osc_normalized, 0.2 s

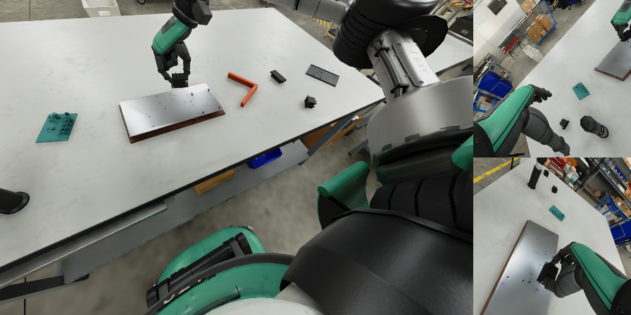R 613 -138 104, -2 -12 -99, 25 96 -12, 13, tips 15 30 124, 16 71 125, 6 45 63, -10 43 56, -22 42 51. L 501 330 285, 0 0 -100, -97 26 0, 96, tips 15 12 123, 21 -106 124, 4 -106 125, -13 -107 122, -28 -104 102. Base. Head -30 47. Camera 175 -40 404, 38 -34 -86, -49 -86 13

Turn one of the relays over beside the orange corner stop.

[0.049, 0.010, -0.077, 0.000, 0.000, 0.223, 1.00, 0.000, 0.000, 0.000, 0.000, 0.000, 0.000, 0.000, 0.000, 0.000, 0.000, 0.000, 0.000, 0.000, 0.000, 0.000, 0.000, 0.000, 0.000, 0.000, 0.000, 0.000, -1.00, 0.000, 0.000, 0.000, 0.000, 0.000, 0.000, 0.000, 0.000, 0.000, 0.000, 0.000, 0.000, 0.000, 0.000, 0.000, 0.000, 0.000, 0.000, 0.000, 0.000]
